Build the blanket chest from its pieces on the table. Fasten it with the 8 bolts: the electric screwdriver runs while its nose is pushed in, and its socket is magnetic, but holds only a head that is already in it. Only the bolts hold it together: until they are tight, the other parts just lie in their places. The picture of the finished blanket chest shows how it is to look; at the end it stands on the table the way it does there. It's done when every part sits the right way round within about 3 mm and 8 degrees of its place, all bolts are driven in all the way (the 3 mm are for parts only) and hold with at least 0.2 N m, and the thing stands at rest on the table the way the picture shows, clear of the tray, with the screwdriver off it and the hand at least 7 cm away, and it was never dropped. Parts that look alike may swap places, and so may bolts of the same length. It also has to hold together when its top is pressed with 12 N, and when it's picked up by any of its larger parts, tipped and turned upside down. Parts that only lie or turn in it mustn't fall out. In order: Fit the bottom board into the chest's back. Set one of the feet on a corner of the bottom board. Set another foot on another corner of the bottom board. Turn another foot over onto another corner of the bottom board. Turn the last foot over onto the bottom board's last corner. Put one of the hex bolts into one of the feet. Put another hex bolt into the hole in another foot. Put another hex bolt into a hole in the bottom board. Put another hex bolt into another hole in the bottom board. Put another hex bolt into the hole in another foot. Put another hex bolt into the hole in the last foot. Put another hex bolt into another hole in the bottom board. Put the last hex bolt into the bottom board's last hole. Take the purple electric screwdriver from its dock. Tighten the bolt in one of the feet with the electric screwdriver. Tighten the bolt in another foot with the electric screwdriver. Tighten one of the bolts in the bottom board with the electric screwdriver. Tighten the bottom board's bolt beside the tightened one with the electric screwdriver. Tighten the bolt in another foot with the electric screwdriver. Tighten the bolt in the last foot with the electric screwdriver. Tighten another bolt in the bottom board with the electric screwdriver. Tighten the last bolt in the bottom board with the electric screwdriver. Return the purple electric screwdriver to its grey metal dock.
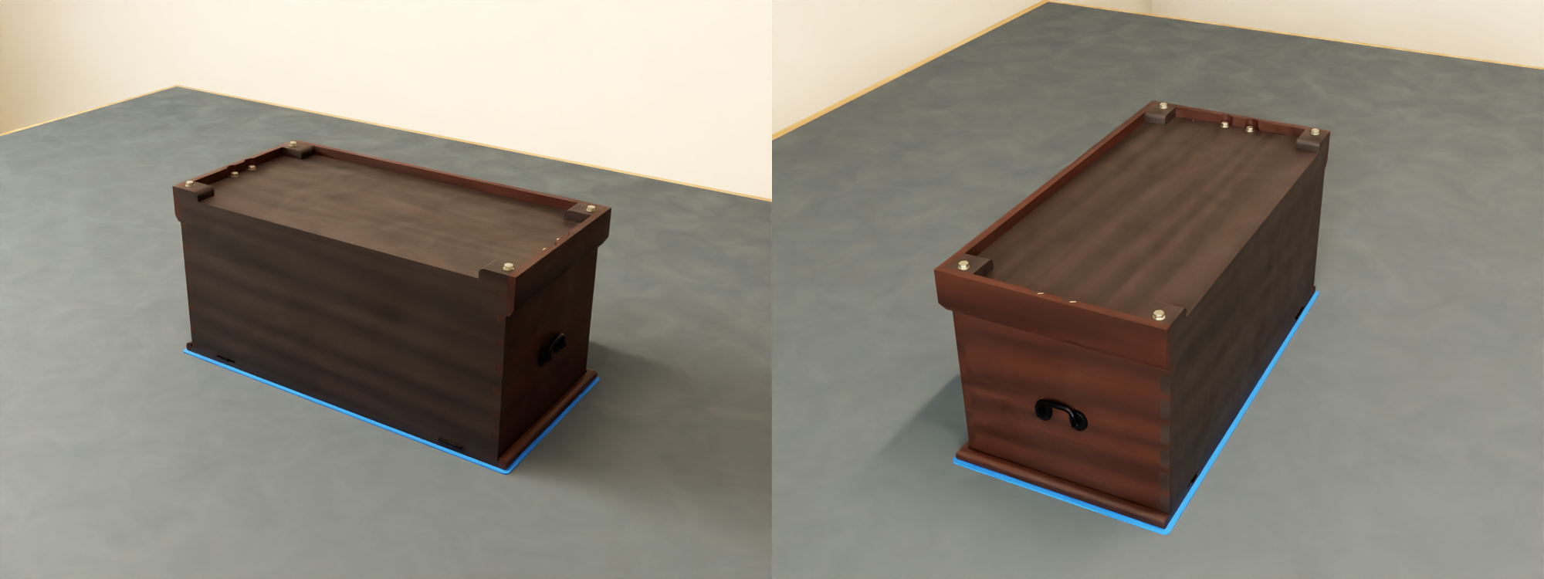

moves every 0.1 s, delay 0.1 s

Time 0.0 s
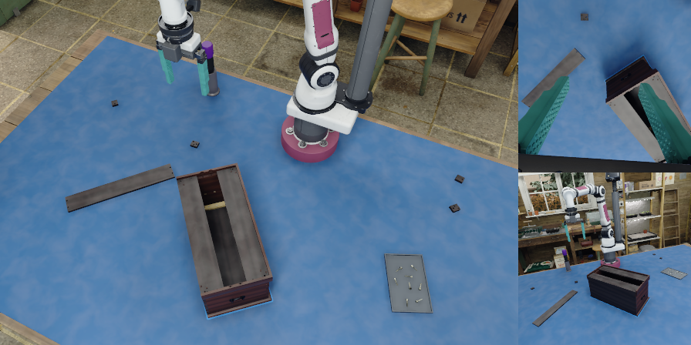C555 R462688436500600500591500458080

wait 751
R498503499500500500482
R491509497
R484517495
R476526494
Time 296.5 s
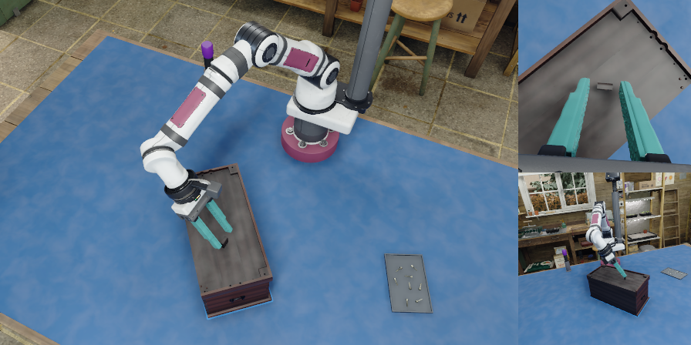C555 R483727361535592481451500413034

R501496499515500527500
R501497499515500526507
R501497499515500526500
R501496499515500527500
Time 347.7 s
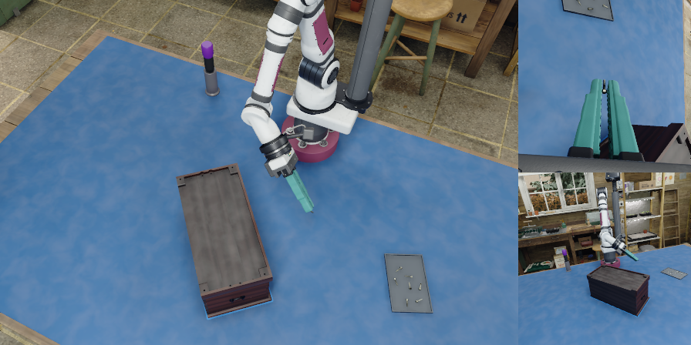C555 R526729382546567441480444420006

R447489515492488525500
R448490515493488526500
R448491514495488527500
R449492514497489529500
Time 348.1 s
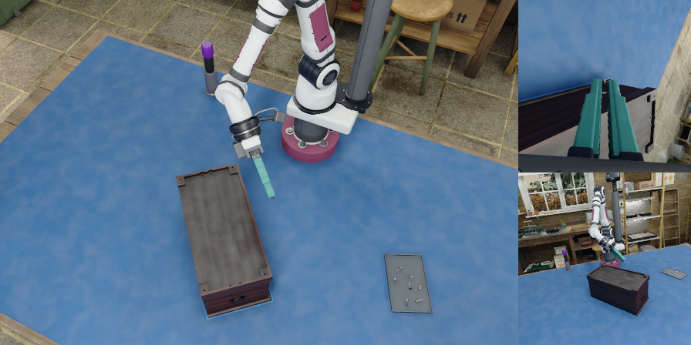C555 R504724388531573440517433428006

R449491516499489530500
R450492517501489530500
R450494515504489530500
R452496513506489530500
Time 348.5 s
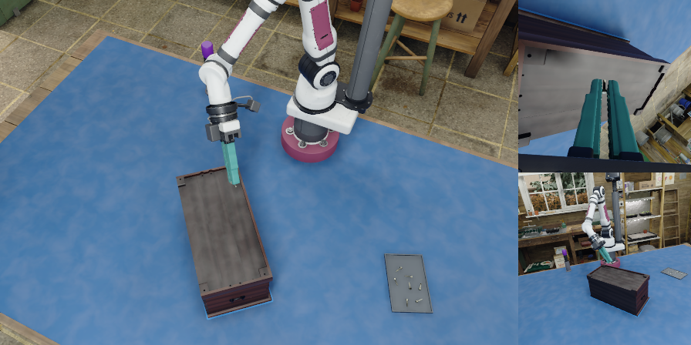C555 R483721395508581441555447435006

R454497512508490530500
R457500512509491527500
R461503512510493523500
R468507511508496517500
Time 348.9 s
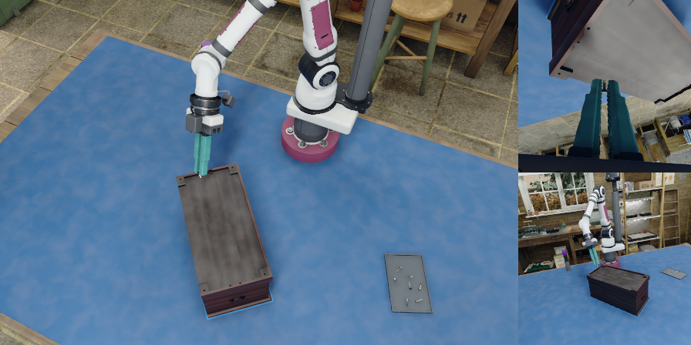C555 R464720399483585450579481441006

R476511509505498510500
R485513505503499505500
R493513502
R498510501
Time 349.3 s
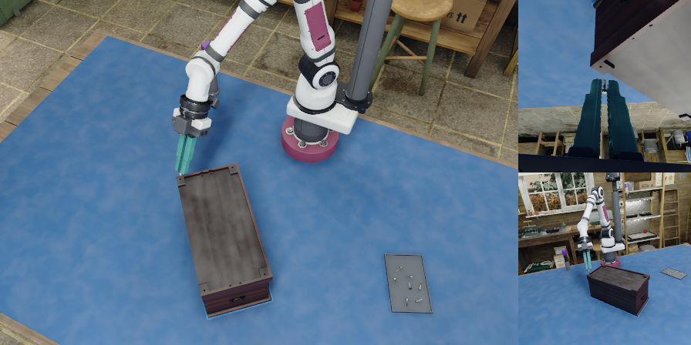C555 R455725402474585455582495443006

hold
hold
hold
hold
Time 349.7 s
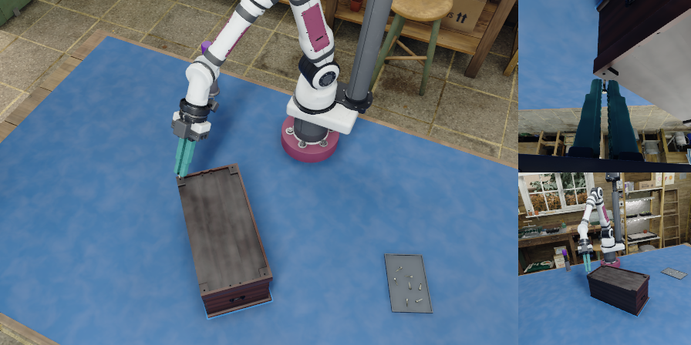C555 R455727402473585455582495443006

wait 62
R500502500
R500503501
R501503501
R501503501
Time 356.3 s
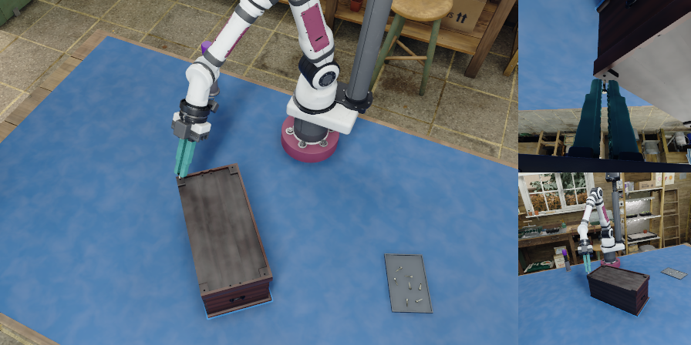C555 R455728403473585455582495443006

R500503500
R500502500
R500502500
hold
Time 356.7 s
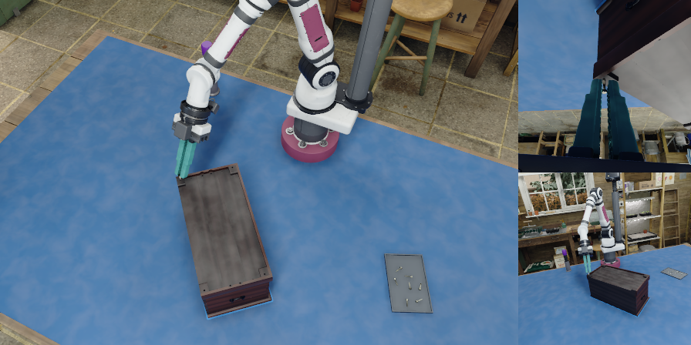C555 R455729403473585455582496443006

R500501499
hold
hold
hold
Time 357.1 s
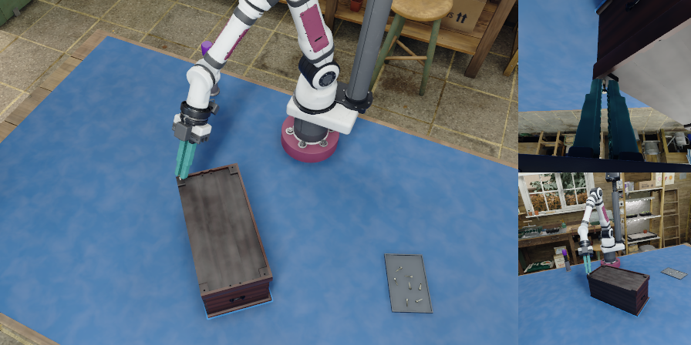C555 R455729403473585455582496443006

R501501500
R501501501
R500501502
R499501501
hold
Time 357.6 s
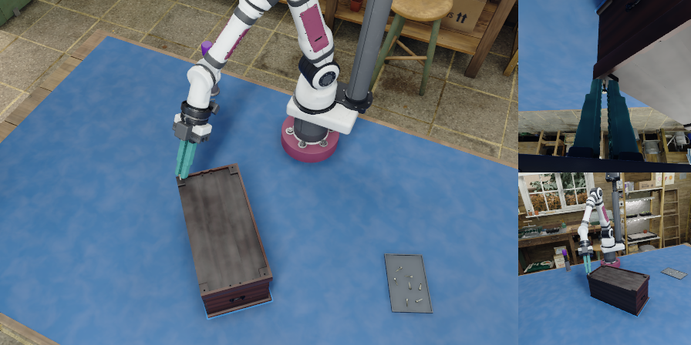C555 R455729403473585454582495443006

R499501500
hold
R500501500
R500502500
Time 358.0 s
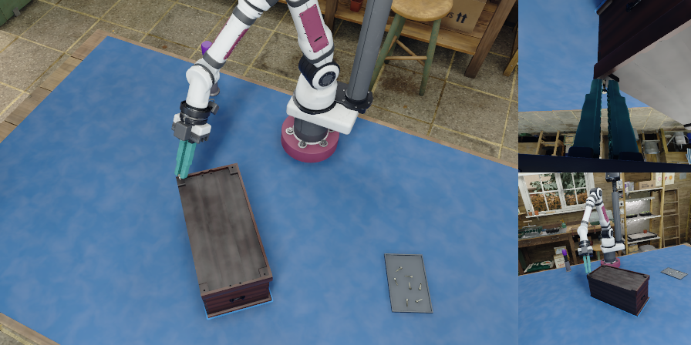C555 R455729403473585455582495443006

hold
hold
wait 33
R500501500
R500502500500500500515
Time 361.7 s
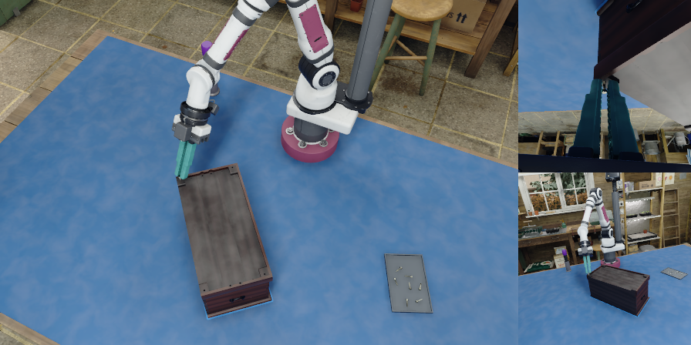C555 R455730403473585455582495443006

R500501500500500500507
hold
hold
hold
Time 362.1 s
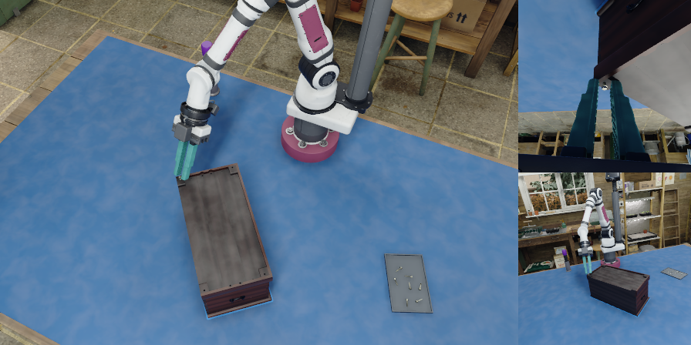C555 R455730403473585455582495443013

hold
hold
hold
hold
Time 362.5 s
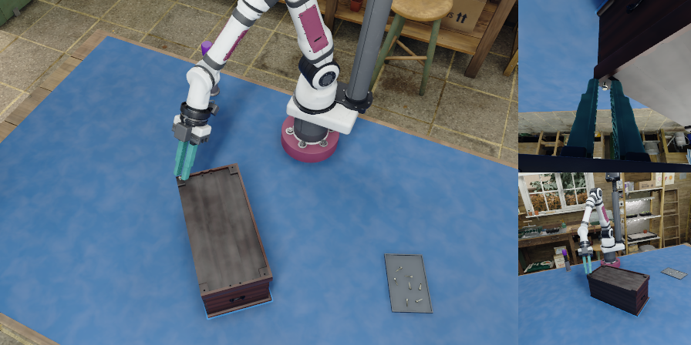C555 R455730403473585455582495443013

hold
hold
hold
hold
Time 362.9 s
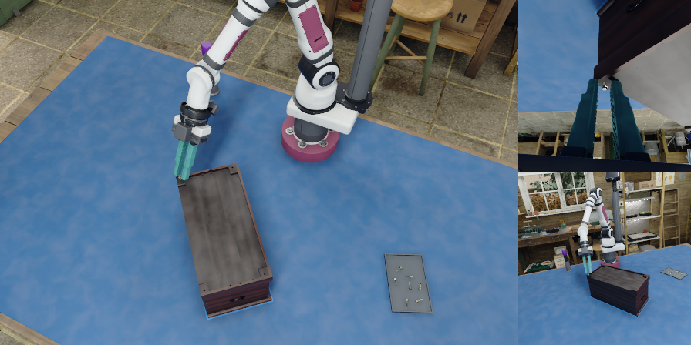C555 R455730403473585455582495443013

hold
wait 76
R500493500
R501483499
R512478494501499500500
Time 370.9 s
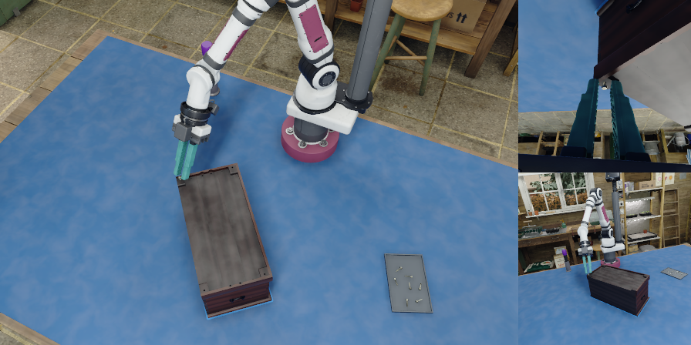C555 R455728403473585455582496443013

R526479488502497500500
R537486483503495499500
R545494480504493498500
R548500478505492498500
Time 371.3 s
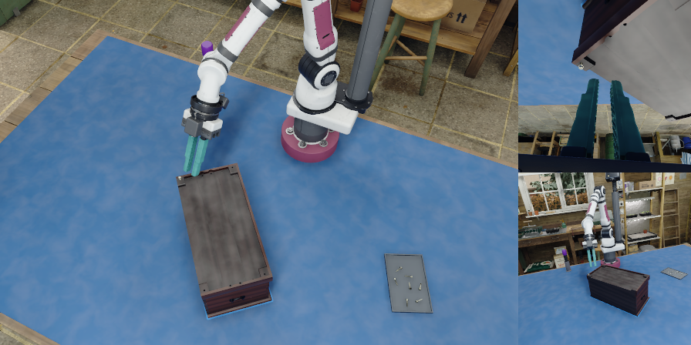C555 R465721399475587457584497446013

R548503476506491497500
R548506476506491497500
R549508477505492497500
R550510478504492497500
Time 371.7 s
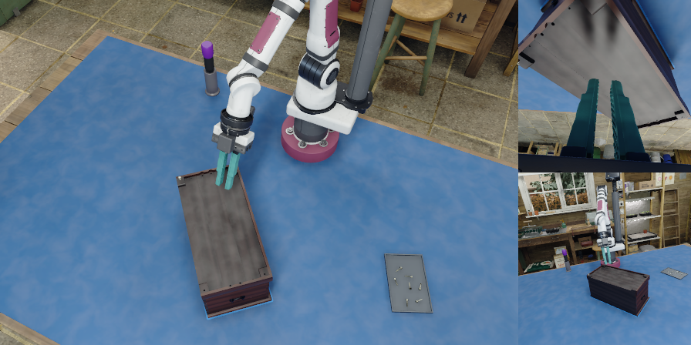C555 R485722389481591462589500455013

R550512477504492497500
R551513476505492497500
R551513476505493497500
R550514477504493497500
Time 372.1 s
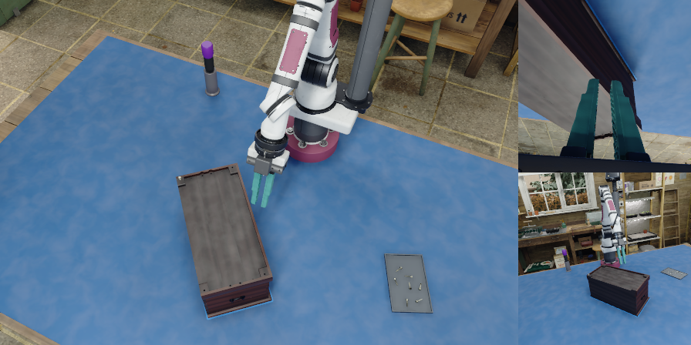C555 R505727380486594468594502465013

R549514478504492497500
R548515479504492497500
R548515479505493497500
R548516478505493497500
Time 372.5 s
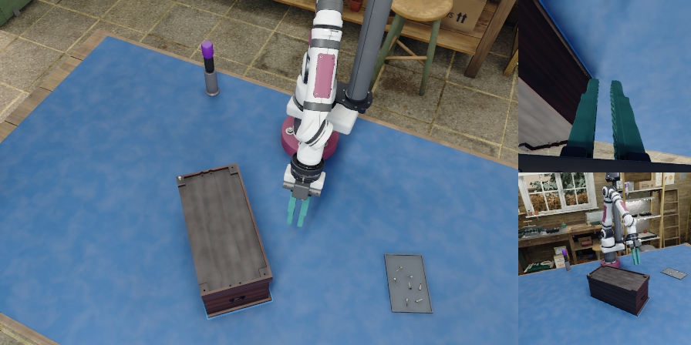C555 R528733370491596475597503475013

R547517477504492497500
R547517478504492497500
R548518478505493497500
R547519479504493497500
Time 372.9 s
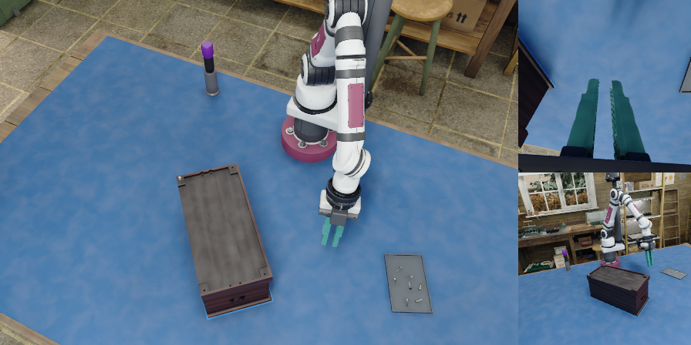C555 R548740360495598482599502485013

R546519479503494497500
R547520479502496498500
R547521479501497498500
R545520480
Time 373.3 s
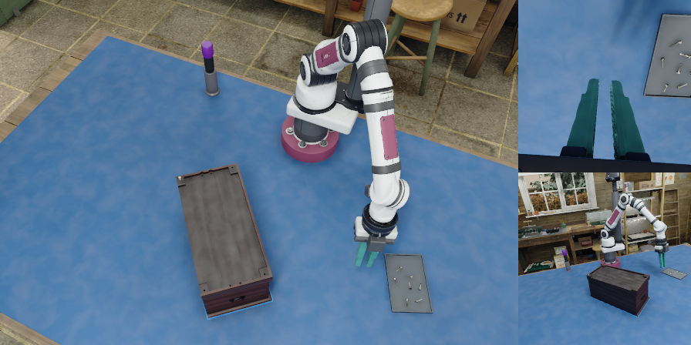C555 R567748351497599487600502492013

R543520482
R538519485
R533519487
R525519490
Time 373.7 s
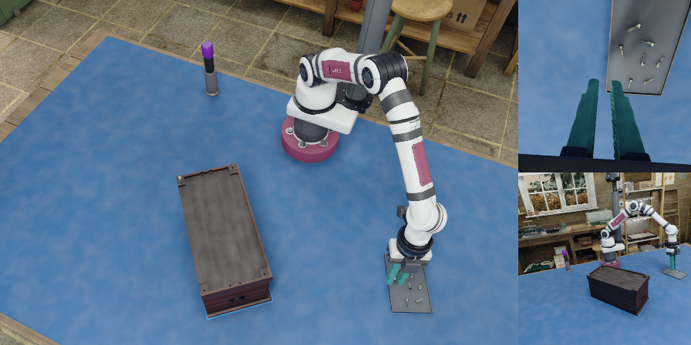C555 R584756344498599487600501493013

R517519492
R510517495
R504514498
R501509500
